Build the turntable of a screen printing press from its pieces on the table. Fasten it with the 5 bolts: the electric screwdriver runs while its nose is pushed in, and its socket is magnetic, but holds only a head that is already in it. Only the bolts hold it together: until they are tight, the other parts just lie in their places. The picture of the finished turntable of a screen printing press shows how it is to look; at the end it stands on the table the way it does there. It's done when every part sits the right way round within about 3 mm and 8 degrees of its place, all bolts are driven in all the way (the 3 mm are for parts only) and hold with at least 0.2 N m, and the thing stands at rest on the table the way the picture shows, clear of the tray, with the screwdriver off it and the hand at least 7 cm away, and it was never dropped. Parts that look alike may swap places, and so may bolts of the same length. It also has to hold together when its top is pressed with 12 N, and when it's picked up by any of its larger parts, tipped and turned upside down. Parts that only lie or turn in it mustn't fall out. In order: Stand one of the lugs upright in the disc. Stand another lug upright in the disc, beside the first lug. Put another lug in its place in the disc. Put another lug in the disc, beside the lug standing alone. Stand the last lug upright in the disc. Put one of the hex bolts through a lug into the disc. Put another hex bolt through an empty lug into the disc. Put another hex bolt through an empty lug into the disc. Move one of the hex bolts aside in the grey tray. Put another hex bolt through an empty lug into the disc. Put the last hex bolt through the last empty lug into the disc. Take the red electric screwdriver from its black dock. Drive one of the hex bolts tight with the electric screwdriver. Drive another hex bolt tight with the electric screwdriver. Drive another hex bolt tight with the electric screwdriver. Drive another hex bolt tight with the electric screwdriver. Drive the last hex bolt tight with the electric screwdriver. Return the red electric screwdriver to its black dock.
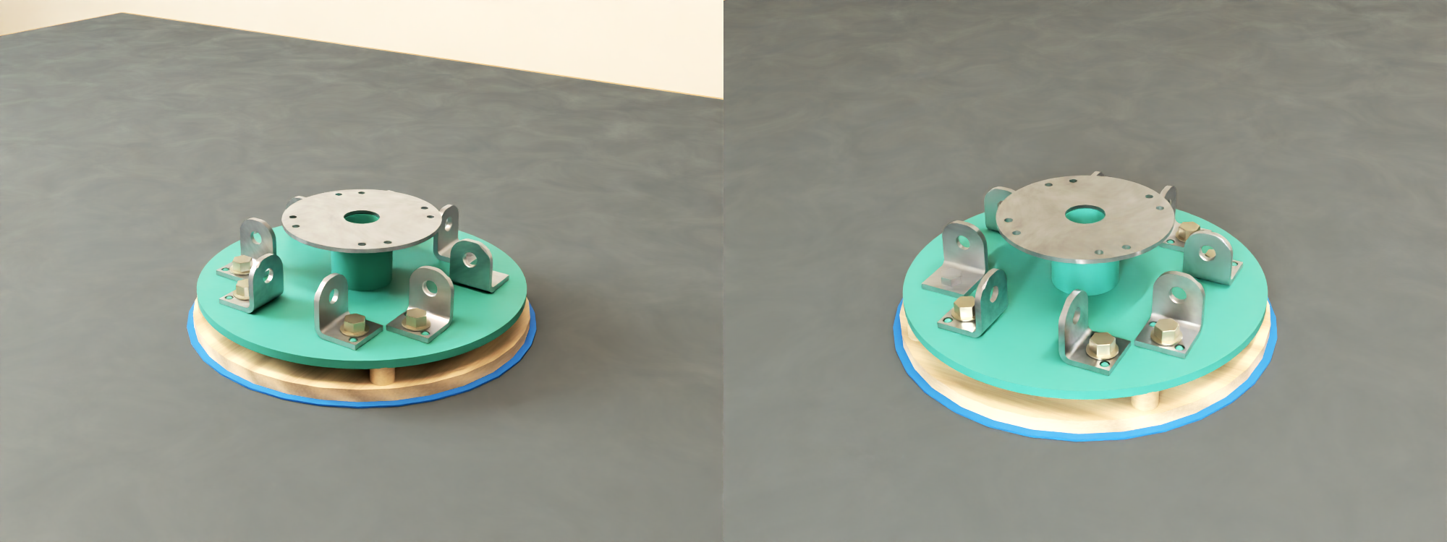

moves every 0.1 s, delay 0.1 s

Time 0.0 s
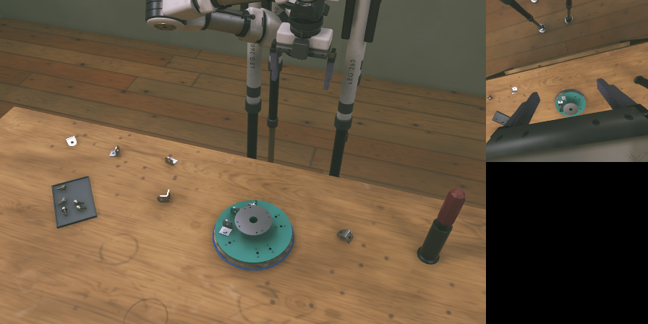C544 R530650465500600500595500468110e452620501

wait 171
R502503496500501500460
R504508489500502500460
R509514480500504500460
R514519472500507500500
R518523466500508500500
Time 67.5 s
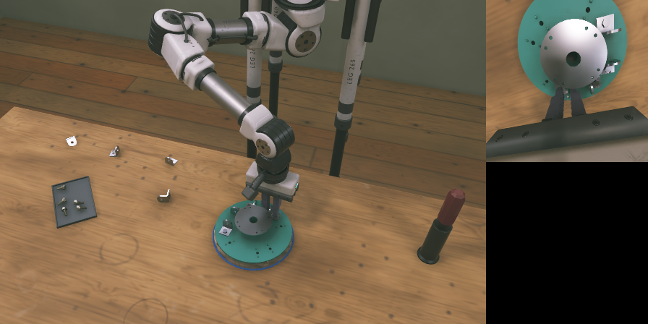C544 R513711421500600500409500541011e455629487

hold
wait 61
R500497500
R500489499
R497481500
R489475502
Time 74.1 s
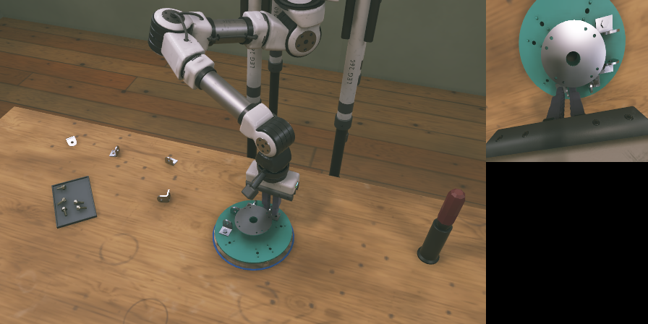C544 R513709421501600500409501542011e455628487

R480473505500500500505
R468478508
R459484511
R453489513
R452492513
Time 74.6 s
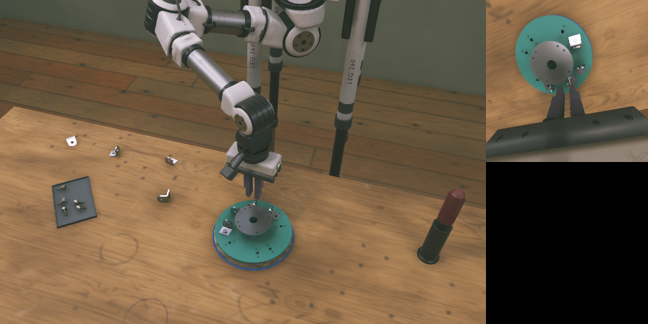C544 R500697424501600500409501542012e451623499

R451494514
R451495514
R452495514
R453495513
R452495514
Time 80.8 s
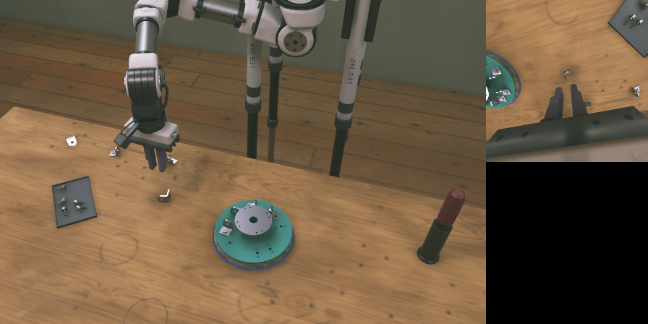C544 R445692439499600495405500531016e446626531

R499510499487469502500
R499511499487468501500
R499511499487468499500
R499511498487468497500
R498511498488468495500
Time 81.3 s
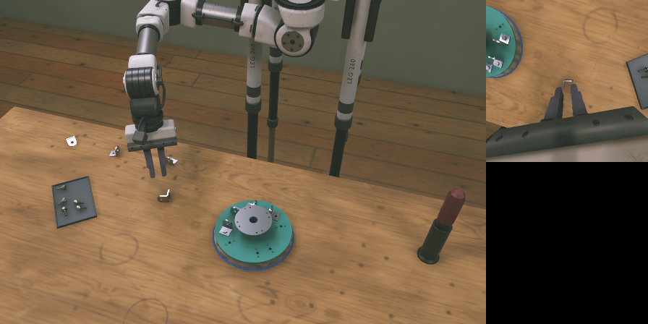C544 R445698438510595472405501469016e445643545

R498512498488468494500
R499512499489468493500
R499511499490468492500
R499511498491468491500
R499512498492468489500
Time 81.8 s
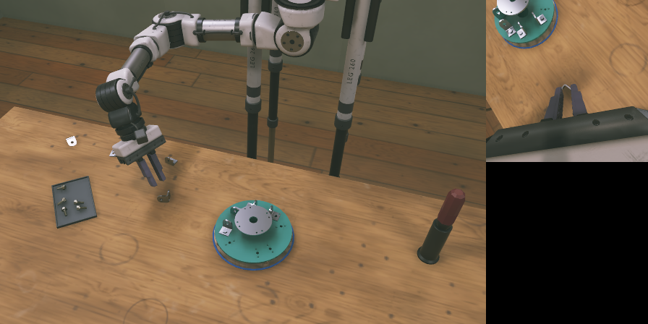C544 R444703437538587468434501425016e445658545

R499512499493468488500
R499511499494468488500
R500510499496471490500
R500507498498477492500
R500504499499485494500
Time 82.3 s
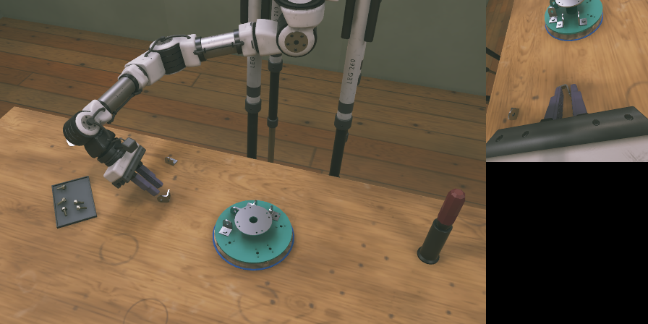C544 R444709437569572491487501401016e444668523

hold
hold
hold
hold
hold
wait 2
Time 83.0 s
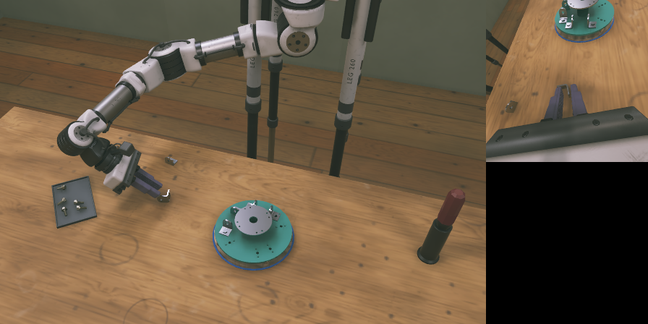C544 R444709437571570495492500400016e444668520

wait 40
R500502500
R500506499500499500500
R500511499500498500500
R501512499
R502512499
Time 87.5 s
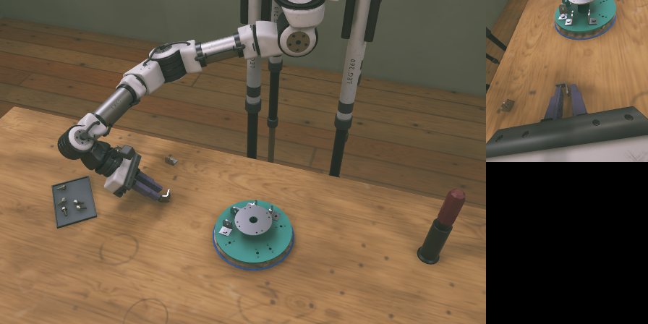C544 R444712436571570496494500400016e445669519

R503510500
R504507500
R502503500
hold
hold
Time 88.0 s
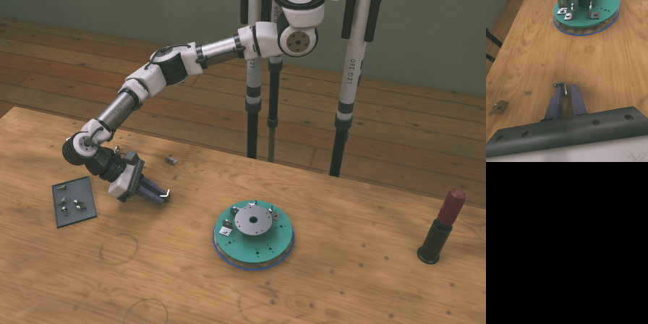C544 R445716436571570496494500400016e445671519

R500500500500500500484
hold
hold
hold
hold
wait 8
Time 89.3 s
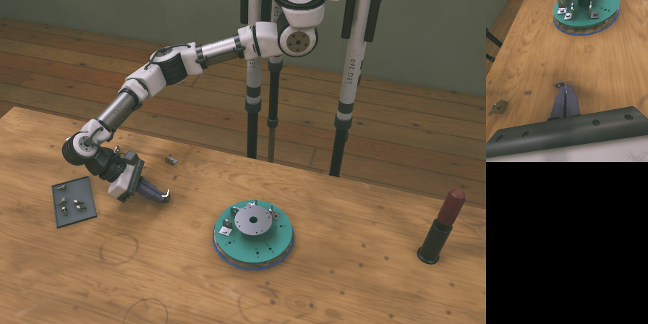C544 R445716436571570496494500400002e445671519

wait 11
R500499500
R500495500500499503500
R501489500501498507500
R501488500501496513500
R501492501501494519500
R500495501500492522500
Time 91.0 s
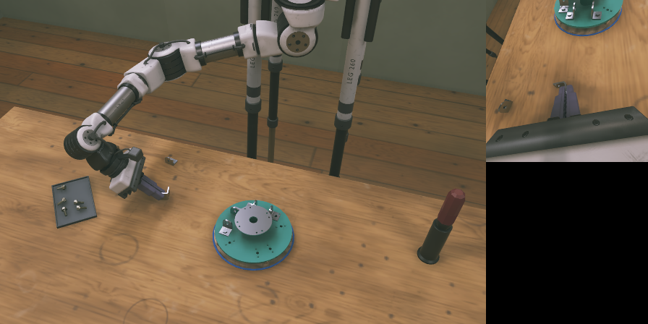C544 R445713436563577499497501400002e444667520

R500496500499492523500
R501497500499492523500
R501498500498493523500
R501499500497493522500
R501500500497492522500
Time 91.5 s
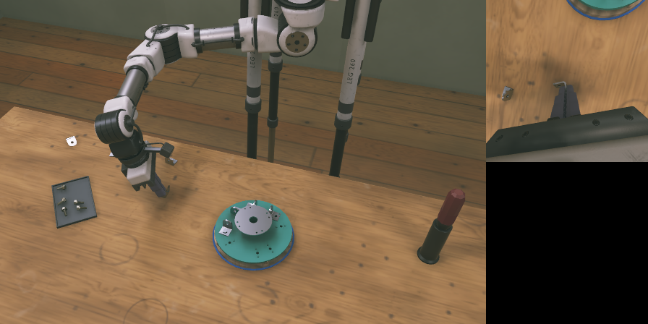C544 R446711436526596503511501401002e443656524

R501500500497492522500
R501499500496493522500
R501499500495493522500
R501500500494492523500
R501501501493492522500
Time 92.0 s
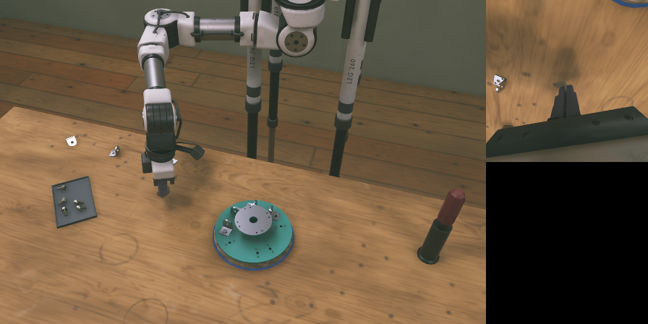C544 R446711436486599497524501403002e443647528

R501502501493493522500e501494506
R500502500493493522500
R501503499492492521500
R501504500492493520500
R501507501492494518500
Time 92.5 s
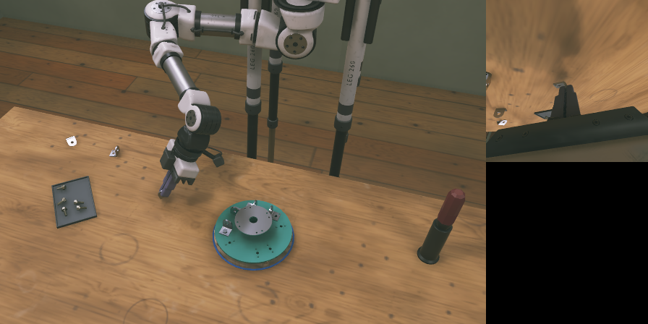C544 R446712436450584480538500407002e443643531

R501510500494495513500
R501511500
R501507500499499502500
R500503500
hold
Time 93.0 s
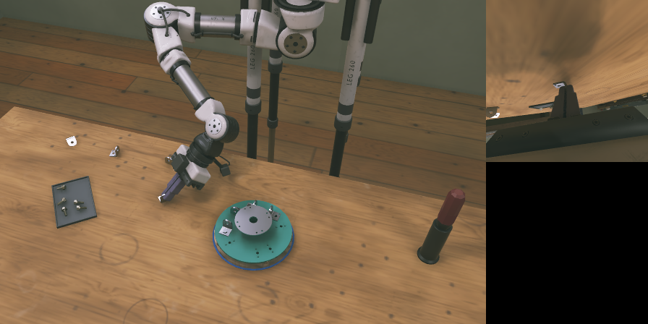C544 R447716437436570469544500410002e443645530

hold
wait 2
R500502500500500499515
R500502500500500499510
hold
hold
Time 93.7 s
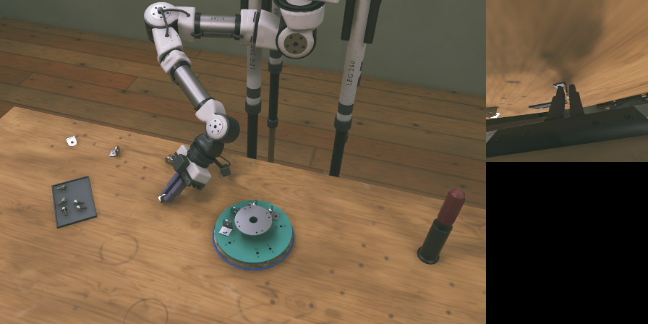C544 R447716437436571469544500410017e443646530

R499500500502500496500
R499500500505500491500
R498500500508501485500
R498500500510501480500
R499500500511500478500
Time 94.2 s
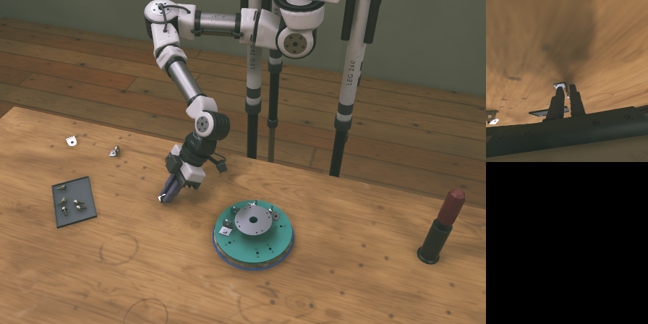C544 R446716437448582476544501410012e443644531

R500499500511500477500
R500499500511500477500
R500500500511500477500e499510492
R500501500510500479500
R500500499507500483500
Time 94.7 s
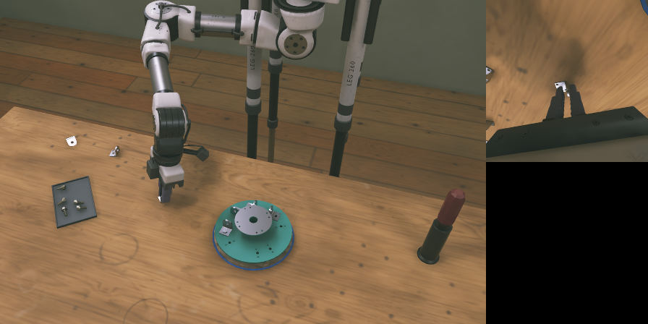C544 R446716437486599494544501410012e443644530

R500499500505500489500
R501500500
hold
R500501500500500500500
hold
hold
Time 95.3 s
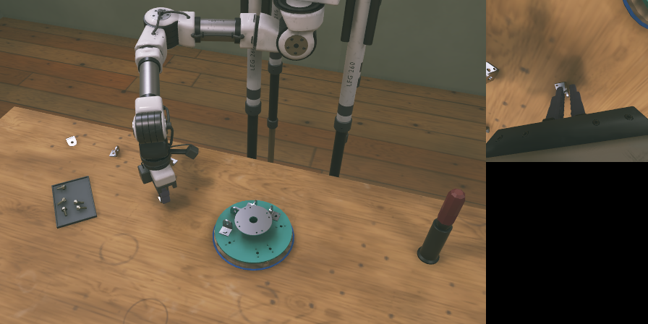C544 R446716436500600501544501410012e443647526

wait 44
R500499499
hold
R500500499500500500488
hold
hold
hold
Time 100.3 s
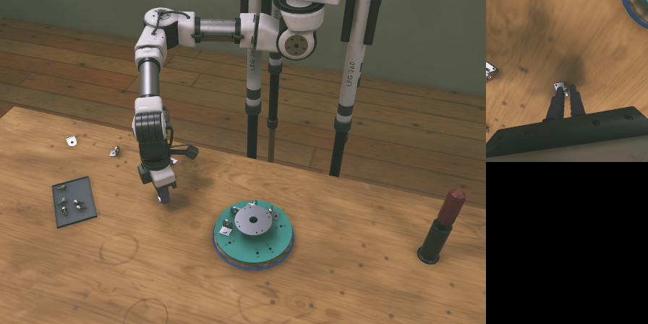C544 R446716436500600501544501410007e443647526

hold
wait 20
R500498500
R501490500
R505480499500502500500
R516473495500506500500
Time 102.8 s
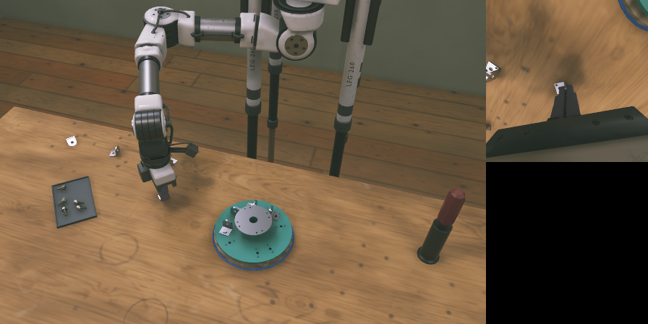C544 R447713436500600501544501410002e443646526

R529470489500510500500
R539475485500513500500
R544482482500515500500
R547487482500517499500
R549489481500518499500
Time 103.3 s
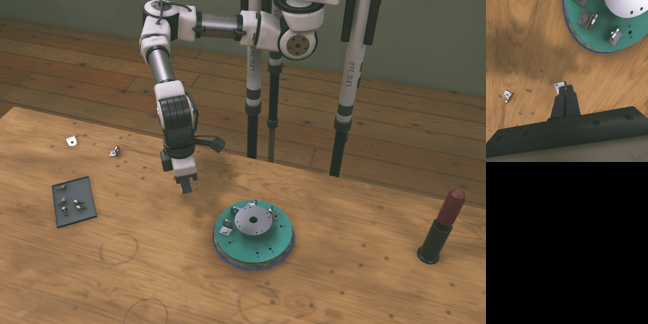C544 R464701429499600500523501403002e444638519

R550492480500518500500
R551495480500518500500
R551497480500518500500
R551498481500518499500
R551499481500518499500
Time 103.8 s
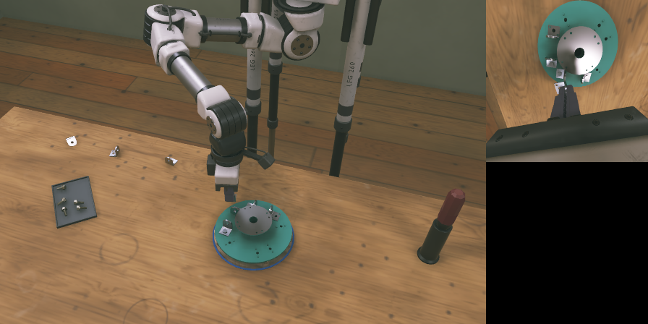C544 R491698419500600501490501400002e449633501

R550500482499518500500
R547503482499517500500
R542507484500515500500
R528516488500510500500
R514523493500505500500
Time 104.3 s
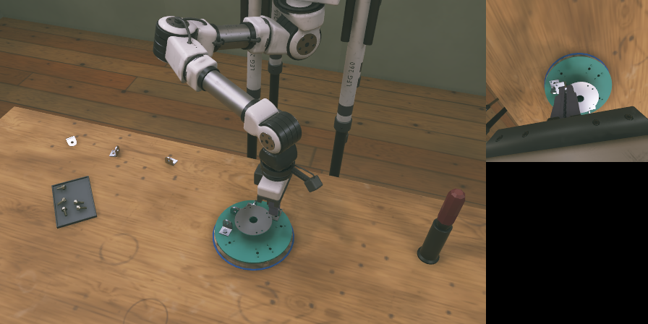C544 R515700410500600501461501408002e458630481

R504523497
R500519498499501499500
R499511500
R499504500500500500500
R500500500
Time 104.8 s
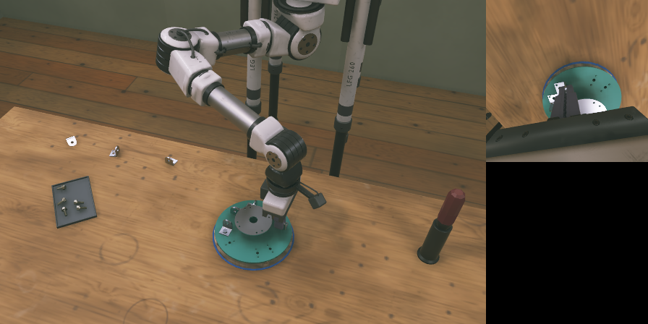C544 R517709409500600500458500409002e459635477

hold
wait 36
R499501500
R498503500499500500500
R498505501
R499505501
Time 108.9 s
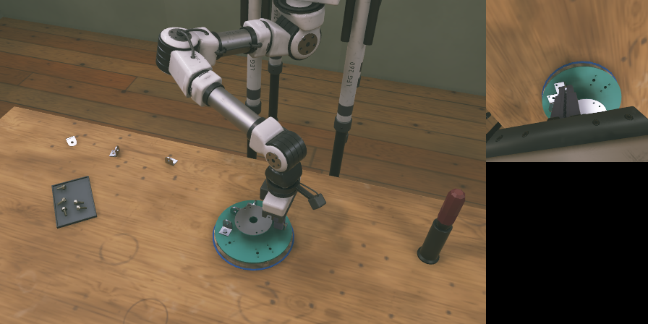C544 R517709409500600500459500409002e459635477

R500504500
R500502500
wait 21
R500502500500500500514
R500502500500500500509
hold
hold
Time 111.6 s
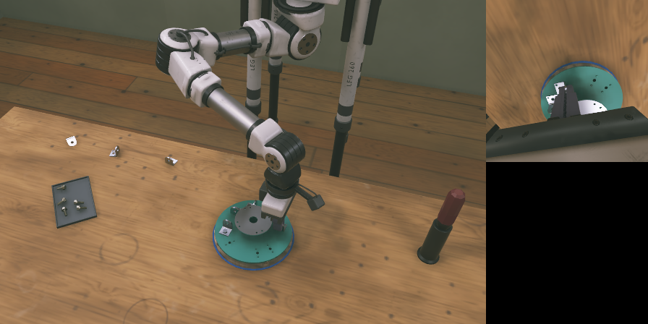C544 R517711409500600500459500409002e459636477

hold
hold
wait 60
R500499500
R500491500
R499481501
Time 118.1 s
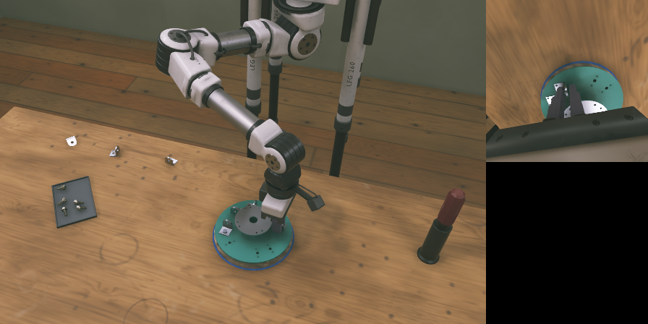C544 R517710409500600500459500409011e459635478

R492474506
R484473513500500500505
R473481523500501500500
R467491530
R463499533501501500500
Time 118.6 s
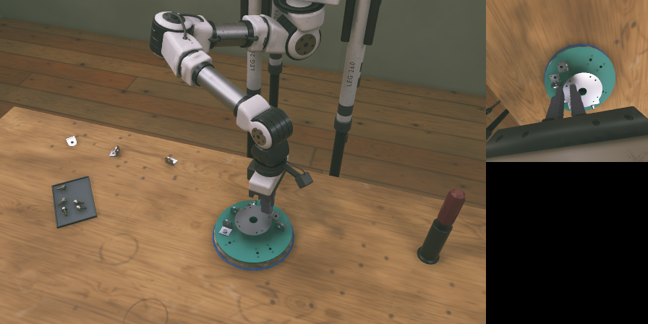C544 R508699416500600499458499409016e455630486

R460502534501502500500
R459503535
R459503535
R459503535500501500500
R459502534501502500500
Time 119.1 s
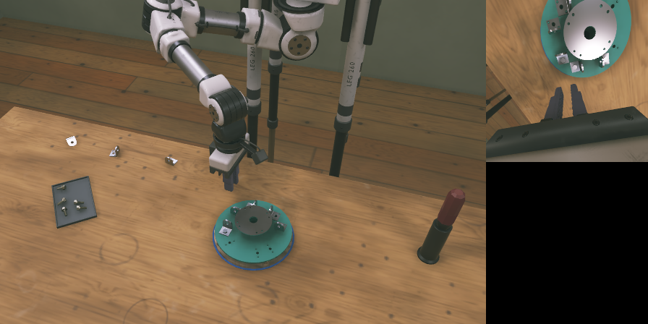C544 R487700434500600500456500410016e447630512

R459502534501502500500
R459502534
R459503534500501500500
R459503534500502500500
R460504535
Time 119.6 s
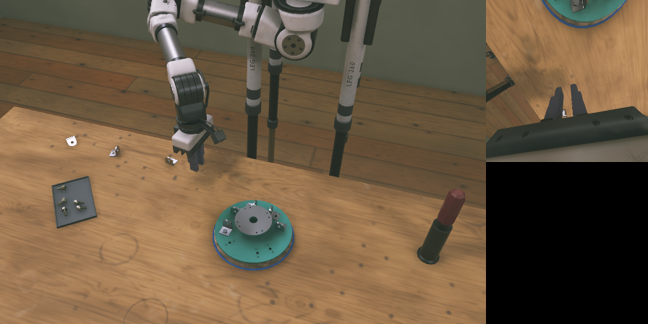C544 R465702452501600500454500411016e446632538

R461505535501501501500
R463508533501501501500
R466511529
R477514519500501500500
R490516509
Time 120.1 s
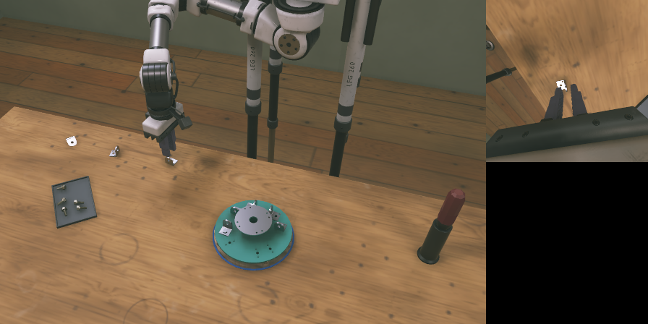C544 R446706469500600500452500412016e450635557

R497511502
hold
hold
R500500500
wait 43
R501504500
